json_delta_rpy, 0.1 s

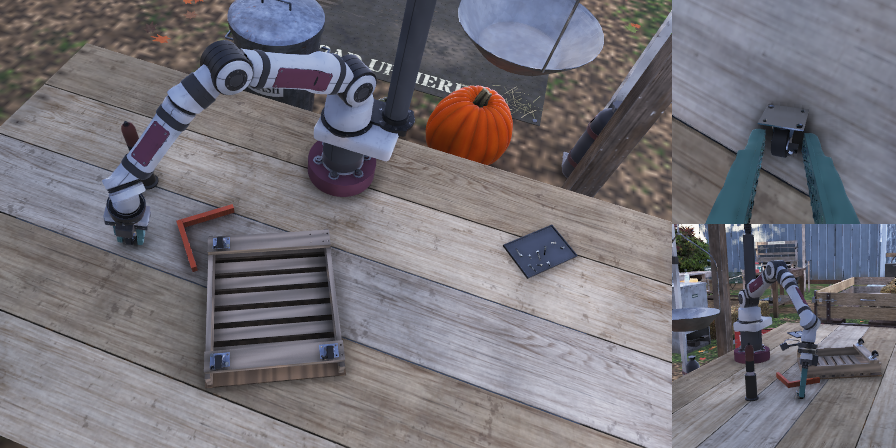R 380 -362 20, -5 -27 -96, -34 91 -24, 30. Camera 806 200 986, -54 -13 -83, -33 94 7

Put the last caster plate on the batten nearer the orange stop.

{"arm": {"position": {"x": 0.6, "y": 1.3, "z": 2.6}}}
